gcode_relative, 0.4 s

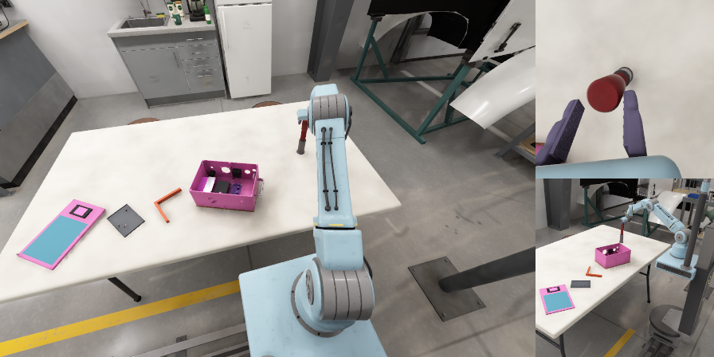R 776 -251 978, 44 -8 -89, -15 -99 1, 47. Base. Camera 14 165 1568, 61 -16 -78, -25 -97 0

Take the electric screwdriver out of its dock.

G91 G1 X7.0 Y-0.7 Z-15.0
